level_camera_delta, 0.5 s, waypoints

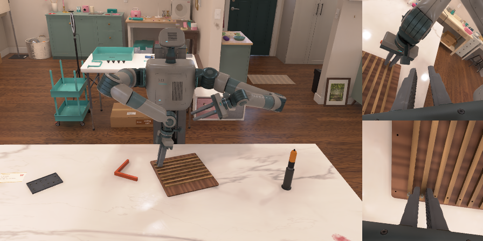R -88 983 1431, -19 98 -8, 36 -1 -93, 13. L 89 748 1532, -91 42 -3, -32 -65 69, 24. Base. Camera 1775, 1 45 89, 100 -3 0

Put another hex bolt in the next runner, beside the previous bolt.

R460450470491510491503 B500500500
